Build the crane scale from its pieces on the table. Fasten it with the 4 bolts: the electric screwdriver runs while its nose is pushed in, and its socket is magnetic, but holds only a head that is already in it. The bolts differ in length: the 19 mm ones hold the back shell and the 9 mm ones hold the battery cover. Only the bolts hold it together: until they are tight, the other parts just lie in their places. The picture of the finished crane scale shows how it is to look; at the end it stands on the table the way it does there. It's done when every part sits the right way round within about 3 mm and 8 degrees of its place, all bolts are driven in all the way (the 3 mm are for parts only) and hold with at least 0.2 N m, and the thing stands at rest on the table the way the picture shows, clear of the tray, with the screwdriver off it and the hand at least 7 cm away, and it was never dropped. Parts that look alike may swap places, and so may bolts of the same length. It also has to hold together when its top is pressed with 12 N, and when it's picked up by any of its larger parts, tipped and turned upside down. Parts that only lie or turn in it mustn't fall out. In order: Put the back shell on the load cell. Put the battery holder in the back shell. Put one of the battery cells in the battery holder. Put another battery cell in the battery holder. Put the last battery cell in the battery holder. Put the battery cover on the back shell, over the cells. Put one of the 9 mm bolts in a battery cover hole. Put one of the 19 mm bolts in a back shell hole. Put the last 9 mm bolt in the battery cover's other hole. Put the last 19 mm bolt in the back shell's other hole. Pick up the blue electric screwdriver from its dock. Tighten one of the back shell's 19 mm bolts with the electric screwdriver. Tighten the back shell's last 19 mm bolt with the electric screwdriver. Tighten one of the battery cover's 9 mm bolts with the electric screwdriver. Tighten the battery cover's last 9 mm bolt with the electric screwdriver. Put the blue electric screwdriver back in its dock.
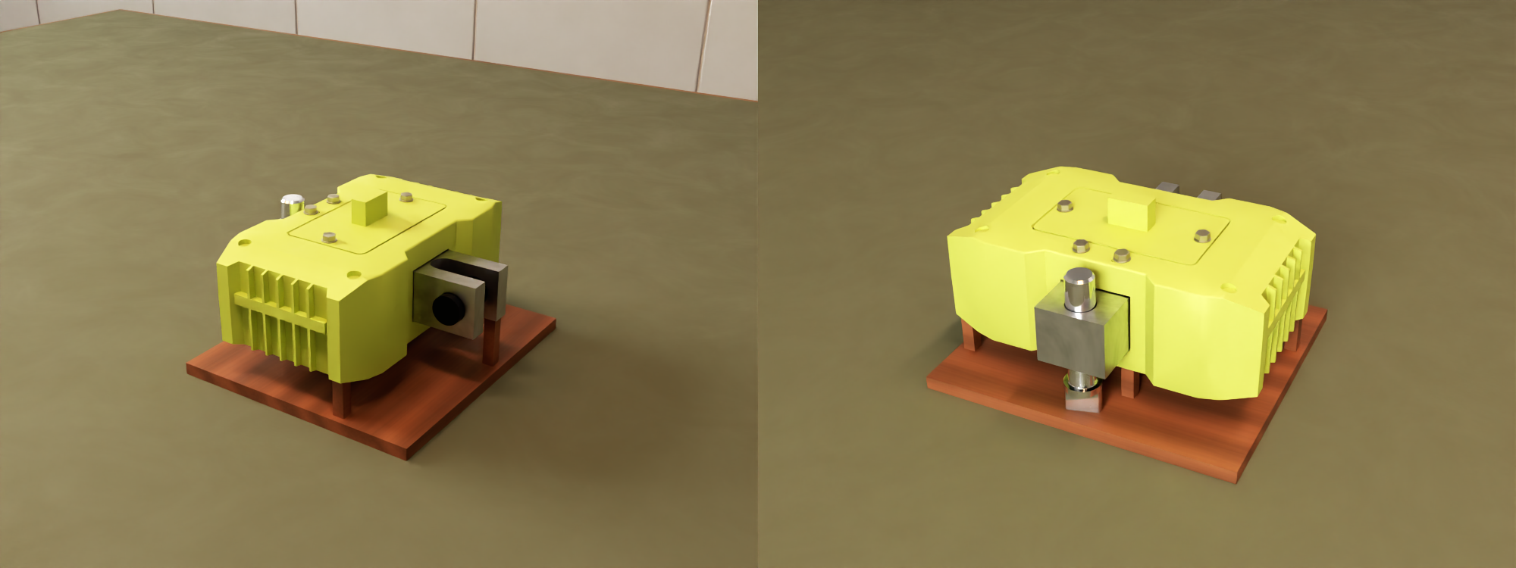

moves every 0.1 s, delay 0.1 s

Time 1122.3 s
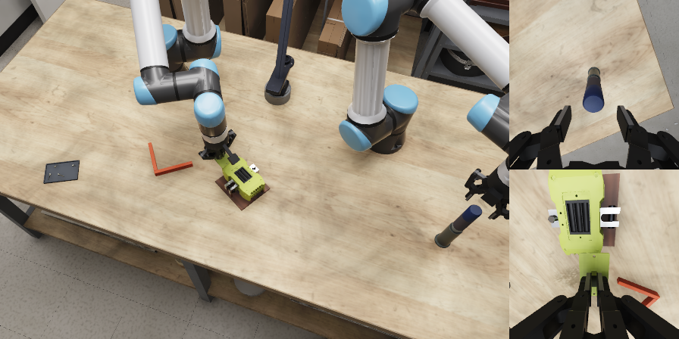C559 R475768428501599517423511437007 L644738370500600500565500424062

R533512482
R521519488500500499500
R510520494
R504516498
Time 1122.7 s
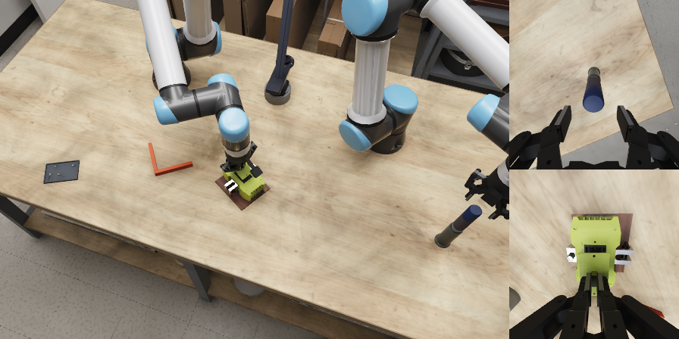C559 R487774421501598518424512436007 L644738370500600500565500424062

R501508500
R500503500
hold
hold
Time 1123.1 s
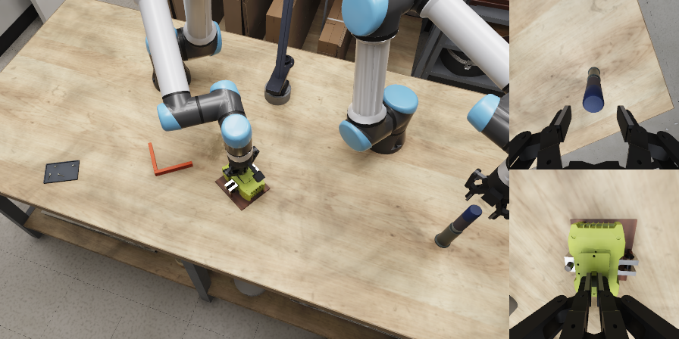C559 R488777421502599517424512436007 L644738370500600500565500424062

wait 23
R500501500
R500502500500499500500
R500503499
R500503499
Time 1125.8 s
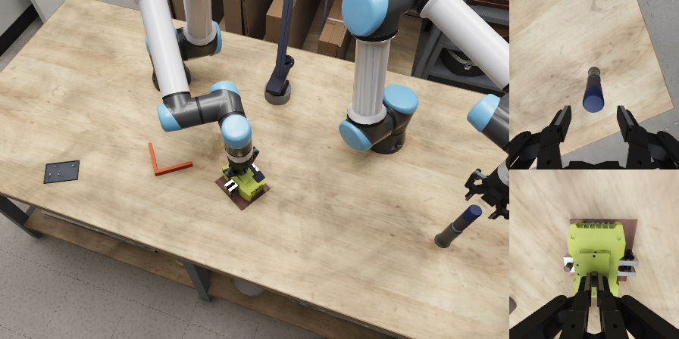C559 R488778421502599517425512436007 L644738371500600500565500424062

R500503500498500501500
R500503500494500501500
R500503500492500501500
R500502500492500500500
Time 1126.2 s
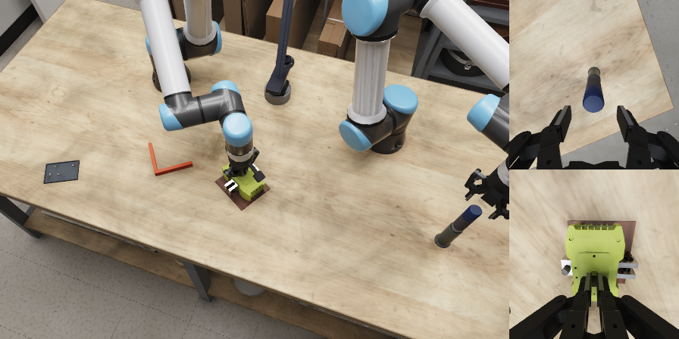C559 R488779421500599510424507435007 L644738371500600500565500424062

R500502500492500500500
R500502500493500500500
R500502500495500501500
hold
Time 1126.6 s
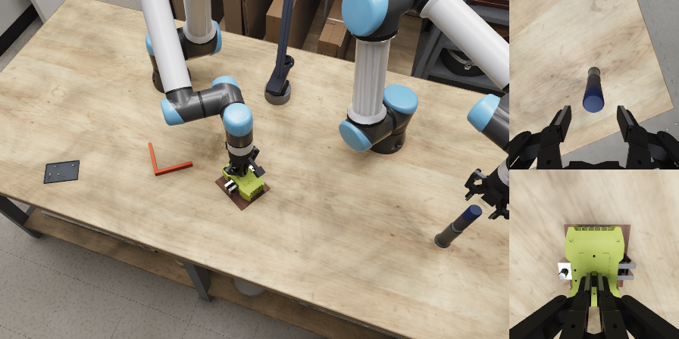C559 R488780421500600501424501434007 L644738371500600500565500424062

R500502500
R500502501
R500502502
hold
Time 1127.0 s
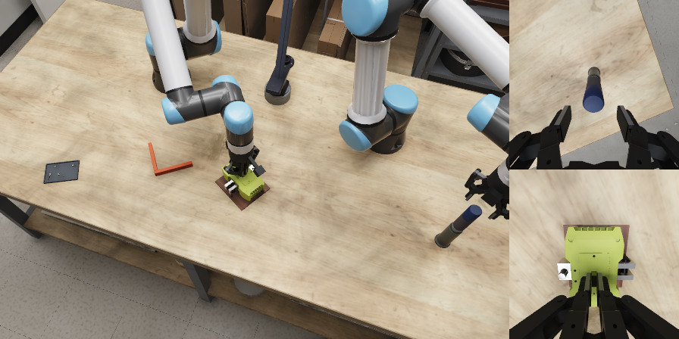C559 R488780421500600500424500435007 L644738371500600500565500424062

hold
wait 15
R500499501
R500497500
R500494499500500500500
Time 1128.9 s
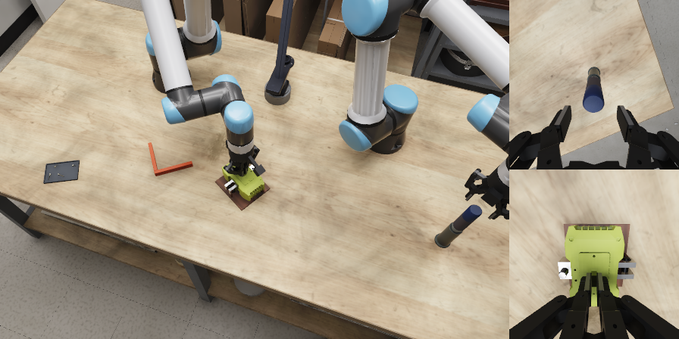C559 R488779421500600500424500434007 L644738371500600500565500424062

R500493500
R500495500
hold
hold
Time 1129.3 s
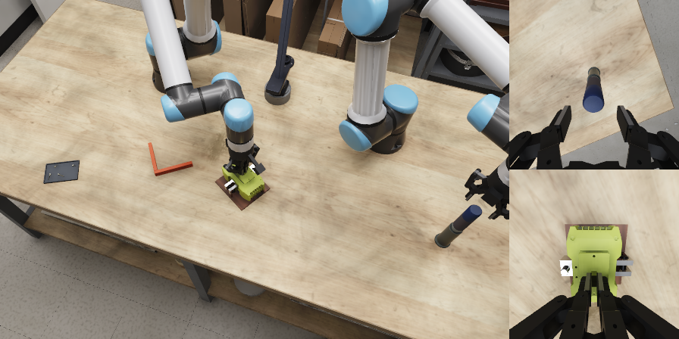C559 R488777421500600500424500435007 L644738371500600500565500424062

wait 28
R500500500503500500500
R500501499508500499500
R500501499511500499500
R499501499512501499500
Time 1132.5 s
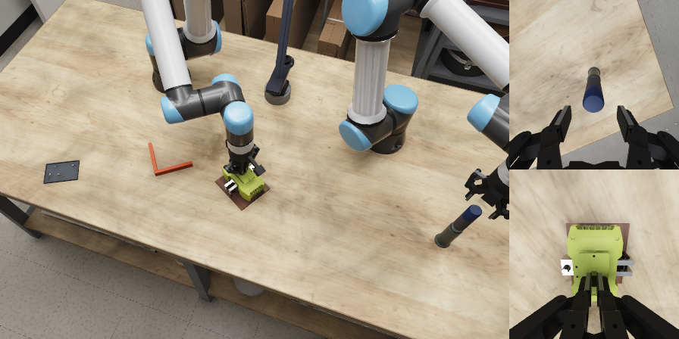C559 R488777421500600508425505435007 L644738370500600500565500424062

R499501499509501500500
R499503499504500500500
R500503500498500500500
R500503500494500500500
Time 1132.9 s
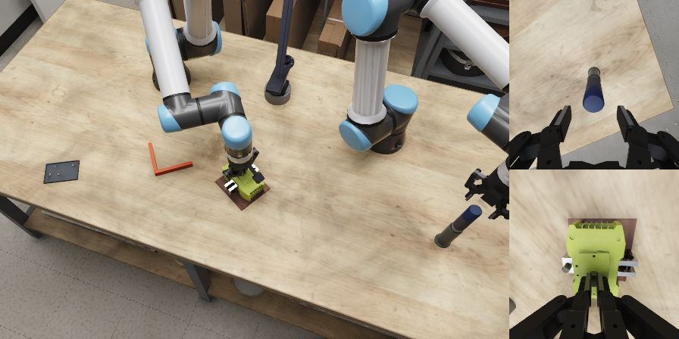C559 R487778421501599517424512436007 L644738371500600500565500424062

R501502500492500500500
R500502500491500501500
R500503500492500501500
R500503500493500501500
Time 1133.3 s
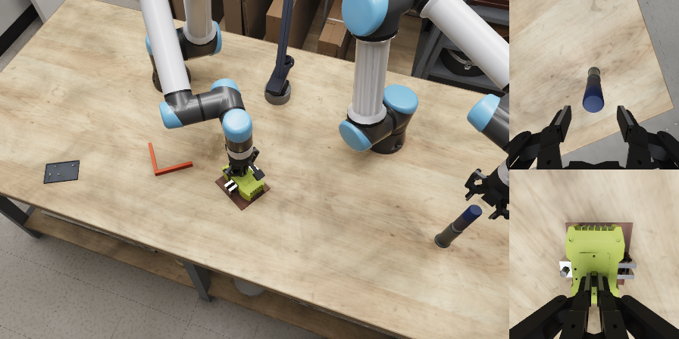C559 R487779421500600506424504435007 L644738370500600500565500424062

R500501500495500500500
R500501500
R501501501
R501501502
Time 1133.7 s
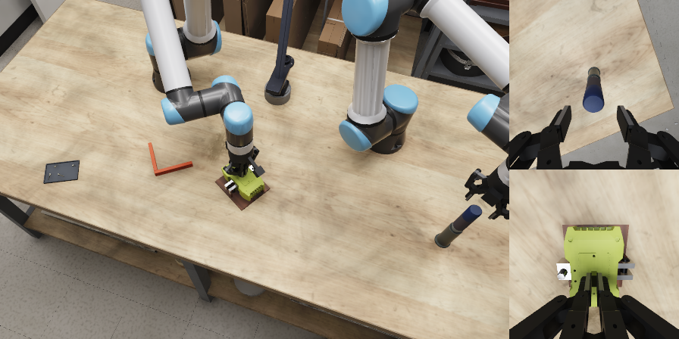C559 R487780421500600500424500435007 L644738371500600500565500424062

hold
hold
hold
hold
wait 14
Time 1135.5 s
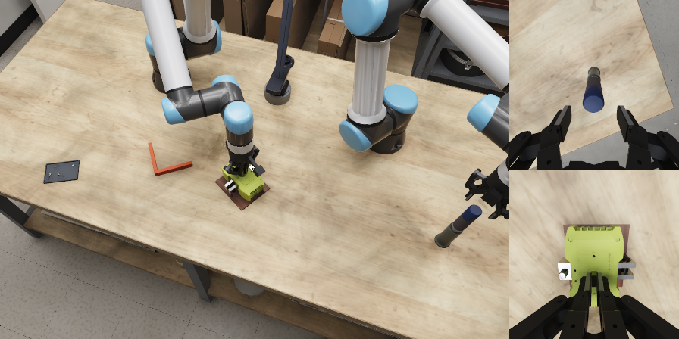C559 R488780421500600500424500435007 L644738371500600500565500424062

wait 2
R500498500
R500495500
R500493500
R500494500
hold
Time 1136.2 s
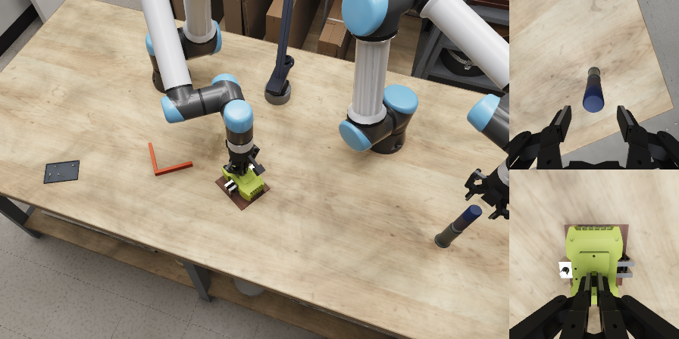C559 R488778421500600500424500435007 L644738371500600500565500424062

hold
hold
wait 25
R500500500503500500500
R499500499508500500500
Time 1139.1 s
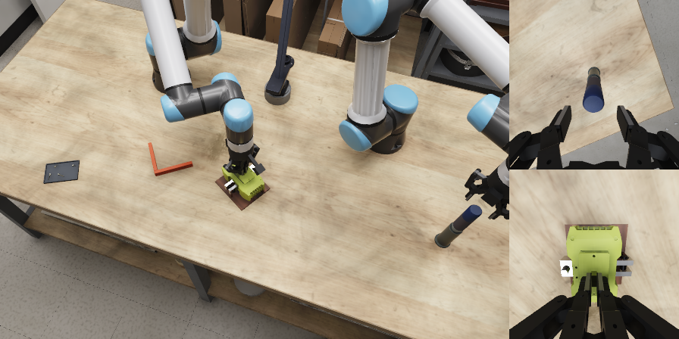C559 R488777421500600502424501435007 L644738370500600500565500424062

R499501499511500500500
R500501499512500499500
R500502499509500499500
hold
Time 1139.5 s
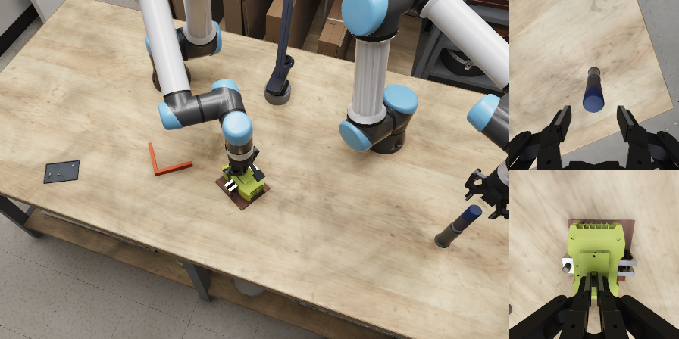C559 R487778421501599517424512436007 L644738371500600500565500424062

R500503500498500500500
R500503500494500500500
R500503500492500501500
R500502500492500501500
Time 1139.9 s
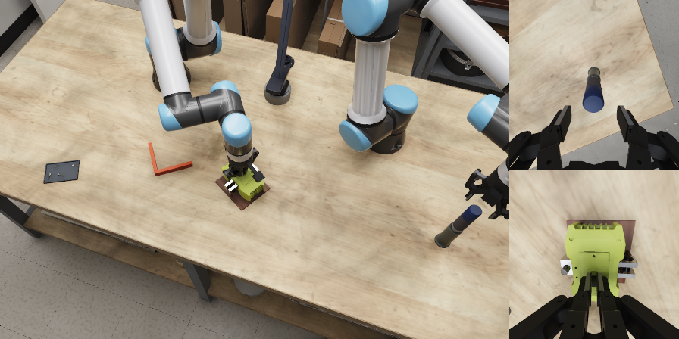C559 R488779421501599511424507435007 L644738370500600500565500424062

R500502500492500501500
R500502500493500500500
R500502500495500500500
hold
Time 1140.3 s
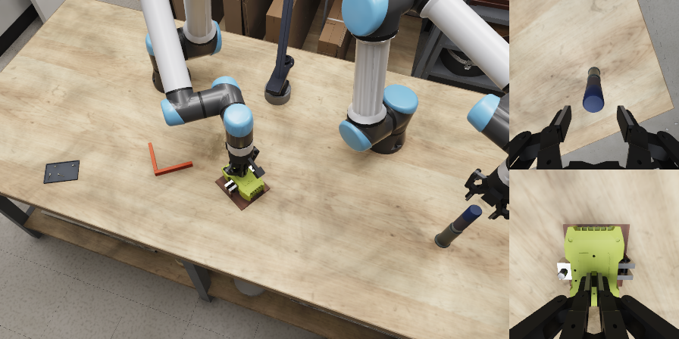C559 R487780421500600501424501435007 L644738371500600500565500424062

R500501501
R501501502
hold
R501501502
